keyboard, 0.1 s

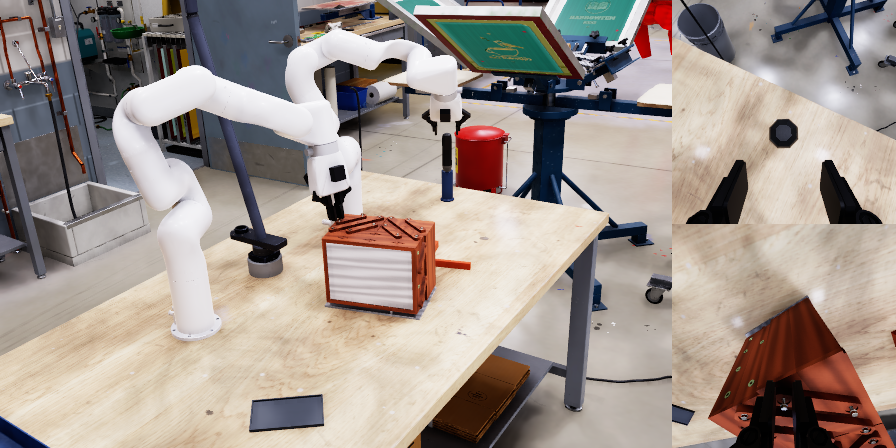R -47 678 1695, 12 98 -15, 81 -1 58, 14. L 321 637 2256, 9 86 49, 98 0 -18, 62. Camera 907, -3 39 92, 100 7 0

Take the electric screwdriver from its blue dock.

R> r3
